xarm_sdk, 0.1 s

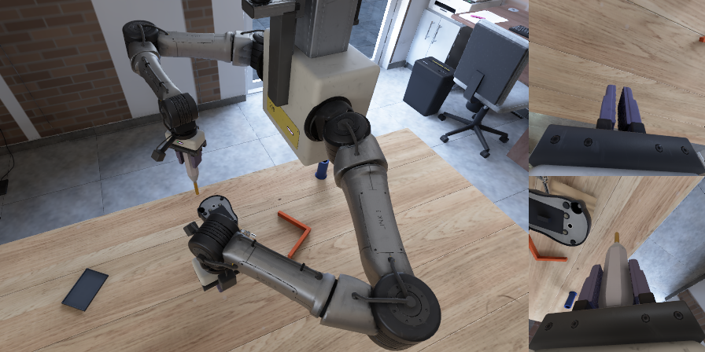R 367 -29 1046, 0 0 -100, 70 -71 0, 34. L 398 348 1020, 0 0 -100, -99 -13 0, 8. Base. Camera 448 664 1701, -29 -62 -73, -92 40 2
right.set_servo_cartesian([366.6, -28.7, 1046.2, 179.9, 0.1, 44.4])
right.set_gripper_position(306)
left.set_servo_cartesian([398.4, 348.4, 1020.2, -179.8, -0.3, -82.8])
left.set_gripper_position(72)
base.move(0.0, 0.0, 0.0)

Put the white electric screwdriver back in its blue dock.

right.set_servo_cartesian([358.9, -44.3, 1035.2, 179.9, 0.3, 44.4])
right.set_gripper_position(1)
left.set_servo_cartesian([398.9, 348.8, 1019.8, -179.9, -0.2, -82.8])
left.set_gripper_position(81)
base.move(0.1, 0.0, 0.0)
